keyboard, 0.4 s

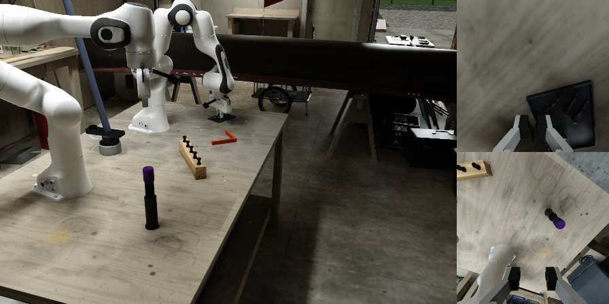R -255 349 1180, 0 100 0, 21 0 -98, 31. L -37 707 2128, -2 100 -3, -49 2 87, 11. Camera 1511, 1 40 92, 100 -2 0

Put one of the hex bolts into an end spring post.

L> a11 r5 s90 k9 e1 j7 x11
